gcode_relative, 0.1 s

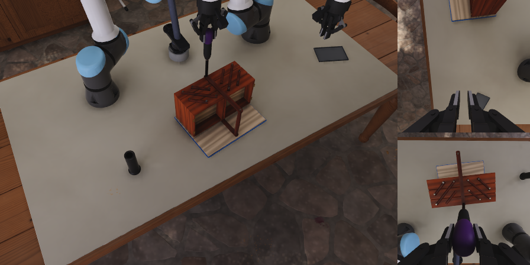R 333 -39 383, 0 -1 -100, 0 -100 1, 34. L 477 392 322, 0 1 -100, -100 0 0, 14. Camera 1093 -509 1119, -48 27 -83, 49 87 0

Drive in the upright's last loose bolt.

T1 G91 G1 X0.0 Y0.0 Z3.0 A0.0 B0.0 C0.0 S24.6
